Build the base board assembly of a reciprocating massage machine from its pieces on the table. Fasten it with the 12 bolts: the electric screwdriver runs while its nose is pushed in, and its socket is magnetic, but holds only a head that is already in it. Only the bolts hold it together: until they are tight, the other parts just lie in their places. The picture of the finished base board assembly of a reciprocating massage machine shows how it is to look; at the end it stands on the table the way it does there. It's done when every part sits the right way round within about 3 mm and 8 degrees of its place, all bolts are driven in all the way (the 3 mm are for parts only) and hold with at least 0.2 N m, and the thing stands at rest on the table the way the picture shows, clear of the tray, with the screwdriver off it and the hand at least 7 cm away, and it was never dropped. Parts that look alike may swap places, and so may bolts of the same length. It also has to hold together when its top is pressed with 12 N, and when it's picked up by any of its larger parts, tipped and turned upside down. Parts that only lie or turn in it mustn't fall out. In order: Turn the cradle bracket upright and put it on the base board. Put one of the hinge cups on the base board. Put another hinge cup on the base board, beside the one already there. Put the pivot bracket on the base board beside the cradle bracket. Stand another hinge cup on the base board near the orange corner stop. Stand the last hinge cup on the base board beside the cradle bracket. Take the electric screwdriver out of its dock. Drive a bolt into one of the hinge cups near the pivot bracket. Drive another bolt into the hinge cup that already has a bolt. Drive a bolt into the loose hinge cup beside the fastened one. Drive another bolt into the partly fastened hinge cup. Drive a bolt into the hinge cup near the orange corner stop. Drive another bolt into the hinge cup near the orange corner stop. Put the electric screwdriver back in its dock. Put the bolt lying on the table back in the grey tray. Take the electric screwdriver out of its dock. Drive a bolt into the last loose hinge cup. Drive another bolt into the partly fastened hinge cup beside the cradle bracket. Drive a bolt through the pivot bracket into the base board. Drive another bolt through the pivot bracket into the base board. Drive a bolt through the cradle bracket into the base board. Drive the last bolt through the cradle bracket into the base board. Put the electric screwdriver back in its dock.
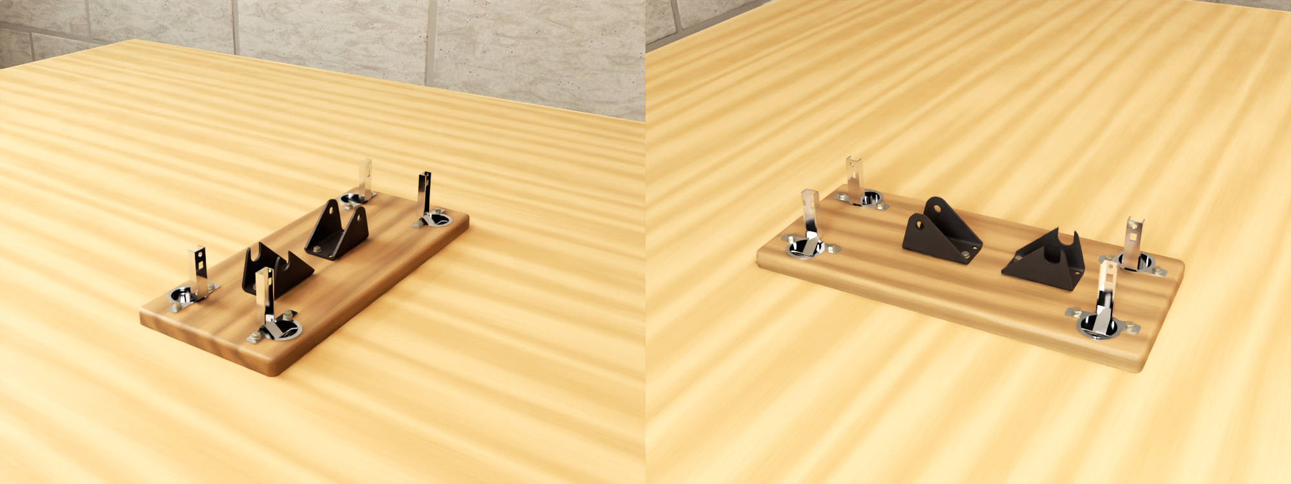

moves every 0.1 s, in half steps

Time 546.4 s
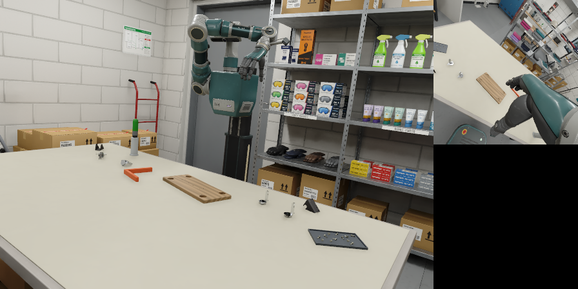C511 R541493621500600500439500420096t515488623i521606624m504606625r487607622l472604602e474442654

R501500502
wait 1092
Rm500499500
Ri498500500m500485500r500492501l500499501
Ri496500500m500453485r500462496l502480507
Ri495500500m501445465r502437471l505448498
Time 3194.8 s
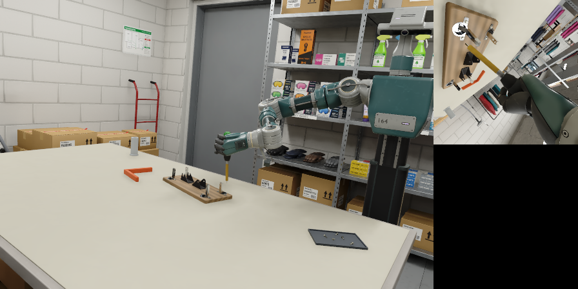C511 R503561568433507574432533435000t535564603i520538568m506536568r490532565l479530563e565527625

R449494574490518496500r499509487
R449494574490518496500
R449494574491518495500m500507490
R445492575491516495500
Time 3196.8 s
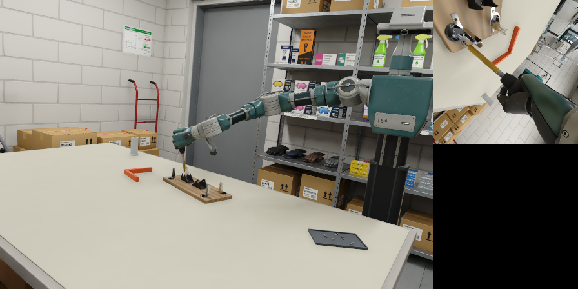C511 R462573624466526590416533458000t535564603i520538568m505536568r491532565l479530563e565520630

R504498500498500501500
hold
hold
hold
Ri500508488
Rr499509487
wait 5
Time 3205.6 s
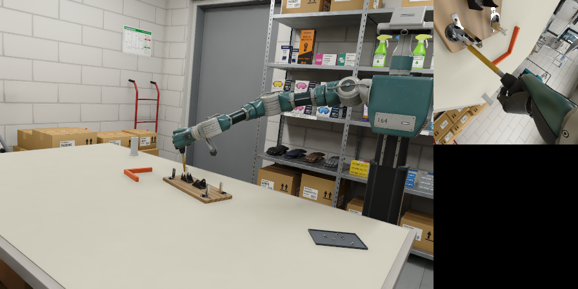C511 R462573624466526590415533458000t535564603i520538568m505536568r491532565l479530563e565520630

hold
hold
Ri500508489
Rm500507490
Rr500509487
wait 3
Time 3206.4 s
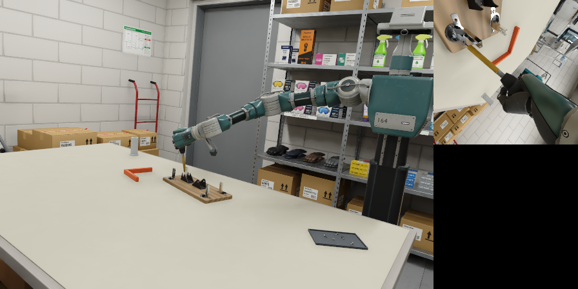C511 R462573624466526590415533458000t535564602i520538568m505536568r491532565l479530563e565520630

R504498500498500501500i501508488r499509487
R504502500l500509485
R507504501499500503500
R507504501m500507490
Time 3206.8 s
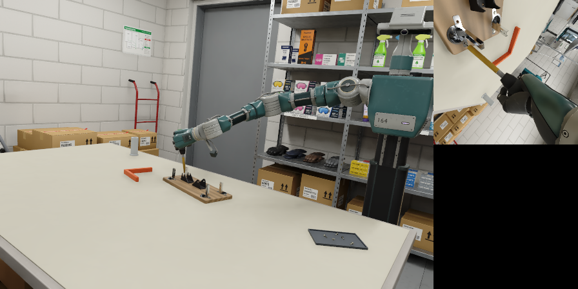C511 R462574624465526590415532458000t535564602i520538568m505536568r491532565l479530563e565520630

R504502500
R503502501
R501500502
hold
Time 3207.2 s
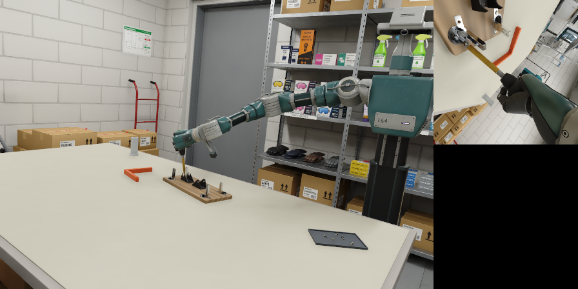C511 R462575624465526590415532458000t535564602i520538568m505536568r491532565l479530563e565521630

R503496501498500501500
R504496498499500503500
R506494498l499509486
R508494499502500504500i502508488
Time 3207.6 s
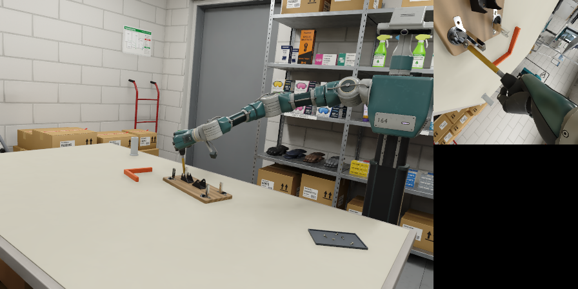C511 R462575624465526590415531458000t535564602i520538568m505536568r491532565l479530563e565521630

R508494499502502506500r498509487
R510494498
R509494496502500504500
R508494499502500506500
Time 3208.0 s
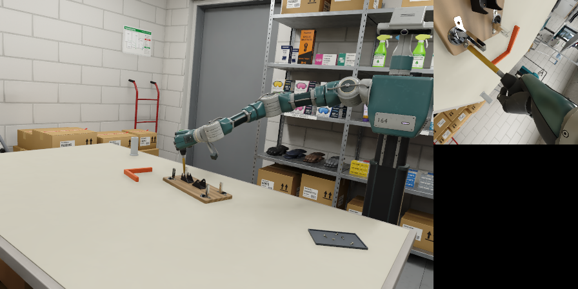C511 R463574623464522591413528459000t535564602i520538568m505536568r491532565l479530563e565521630

R508496499502500506500
R507496497502500504500
R507494497502500504500i501508489
R510494498502500504500m500507489
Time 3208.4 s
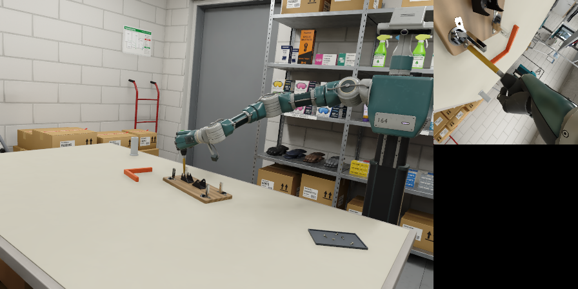C511 R464574623464520591413526459000t535564602i520538568m505536568r491532565l479530563e565521631

R510494498502500504500r499509487
R507494497502500504500
R507496497502500504500
R509496496502500504500
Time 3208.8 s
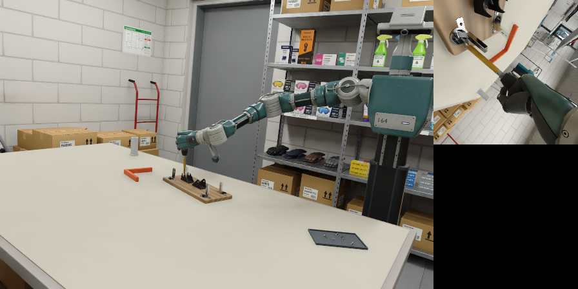C511 R465573622463517591412525460000t535564602i520538568m506536568r491532565l479530563e566521631

R510494498500500504500
R508494499500500504500i500508488
R508494499502500504500
R509496496502500504500
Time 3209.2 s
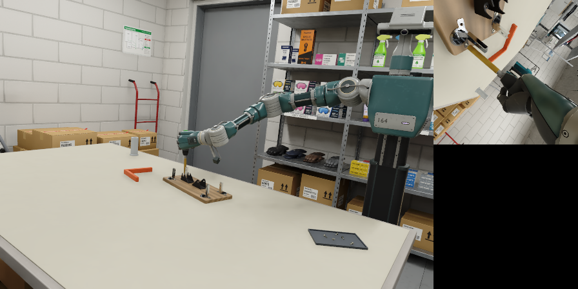C511 R467572622462514592411522460000t535564602i520538568m506536568r491532565l479530563e566521631

R507496497502500506500
R508496499
R508494499502500504500
R508494499502500506500r500509488
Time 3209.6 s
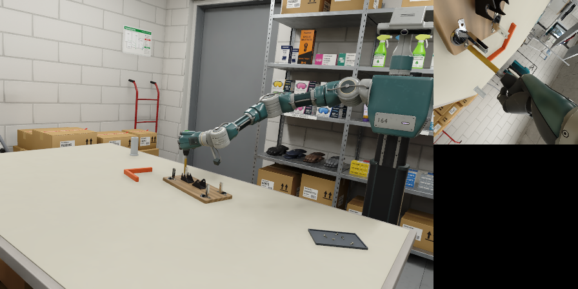C511 R468572621462512592411520460000t535564602i520538568m506536568r491532565l479530563e566521632

R509496496
R509496496502500504500i501508488
R507494497502500504500
R508496499502502504500r499509487
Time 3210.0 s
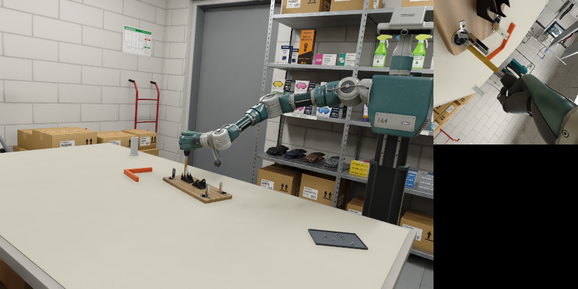C511 R469572620462509592410518461000t535564602i520538568m506536568r491532565l479530563e566522631

R506496499
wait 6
Ri502508489
Rm500507490
hold
Rr498509487
hold
hold
Ri501508489
hold
hold
hold
hold
Ri500508488r499509487
hold
Rm499507490
hold
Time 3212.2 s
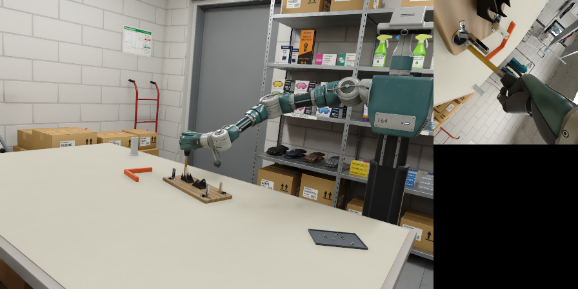C511 R469572620462508592409518461000t535564602i520538568m505536568r491532565l479530563e566522631

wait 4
Ri501508488
Rm500507490l499509485
hold
hold
Rr500509487
hold
hold
Ri502508489
Rm500507490
Rl500509485
Rr499508486
hold
hold
Ri501508489
hold
hold
hold
Rr498509487l499509486
Ri500508488
hold
hold
hold
Rr499509487
hold
R503500501
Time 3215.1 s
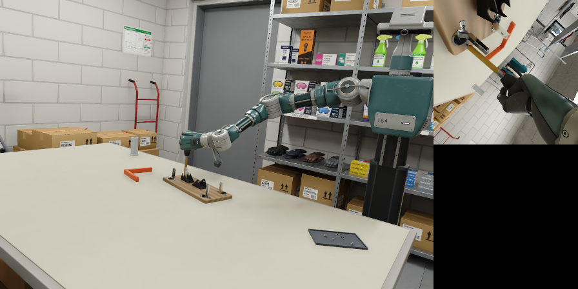C511 R469572620462508592409518461000t535564602i520538568m505536568r491532565l479530563e566522631

R503502501
R504502498
R504502498500498500500
R504504498i501508489
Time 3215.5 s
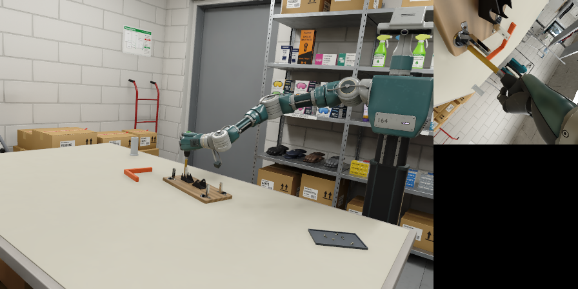C511 R469572620462508592410518461000t535564602i520538568m505536568r491532565l479530563e566523631

R504506500502500499500e496506491
R504508498
R504508498
Rr500509487
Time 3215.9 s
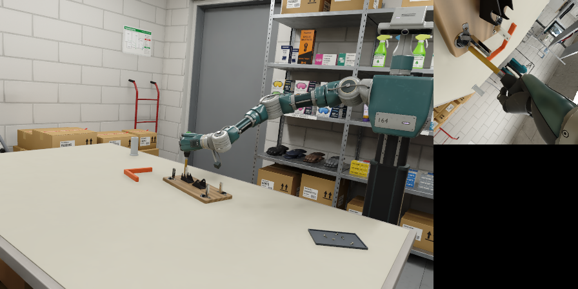C511 R469573620462507592410518461000t535564602i520538568m505536568r491532565l479530563e566523630

R504506500i502508488
R504506500
R504506500503500501500
hold
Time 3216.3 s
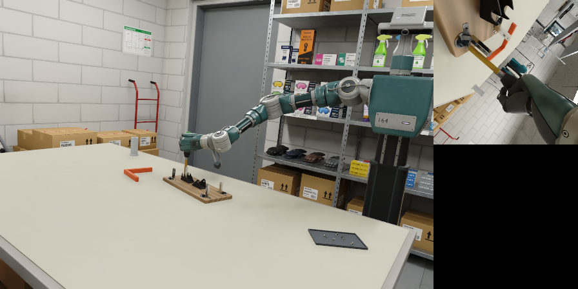C511 R469573620462508592410518461000t535564602i520538568m505536568r491532565l479530563e566523630

hold
R504508500r499509487
hold
hold
